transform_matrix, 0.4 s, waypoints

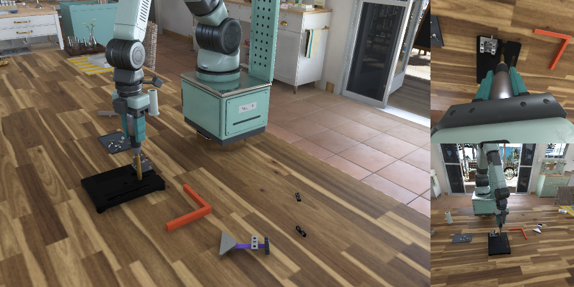R 382 102 173, 0 0 -100, -33 94 0, 34. Camera 705 935 613, -51 -71 -47, -81 58 1
matrix: -0.945 -0.328 0.004 0.382 -0.328 0.945 0.001 0.102 -0.004 -0.001 -1.000 0.173; gripper: 0.034

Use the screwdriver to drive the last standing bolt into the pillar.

matrix: -0.945 -0.328 0.005 0.381 -0.328 0.945 0.001 0.102 -0.005 -0.001 -1.000 0.174; gripper: 0.000
